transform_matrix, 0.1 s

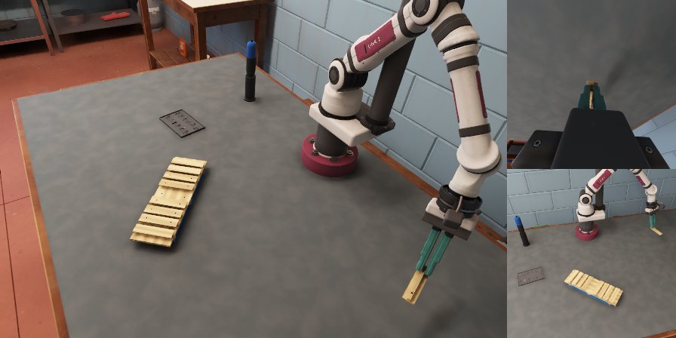R 143 438 93, 25 16 -95, -31 95 8, 6. Camera 667 580 685, -42 -63 -66, -85 53 4
matrix: -0.917 -0.308 0.255 0.143 -0.274 0.948 0.159 0.438 -0.291 0.076 -0.954 0.093; gripper: 0.006

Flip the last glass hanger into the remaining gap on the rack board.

matrix: -0.931 0.136 0.338 0.171 0.159 0.987 0.041 0.422 -0.328 0.092 -0.940 0.111; gripper: 0.000
